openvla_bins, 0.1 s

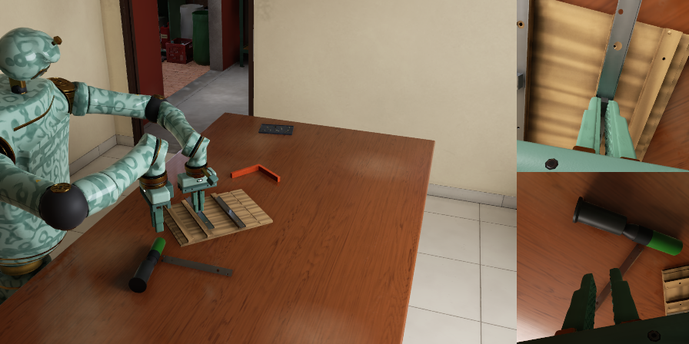R -261 137 1423, 0 89 45, -45 -41 79, 17. L -188 111 1719, -1 89 45, -89 20 -41, 7. Base. Camera 937, 1 -89 -45

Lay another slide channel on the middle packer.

128 128 128 128 128 128 40 128 131 130 128 128 128 0 128 128 128
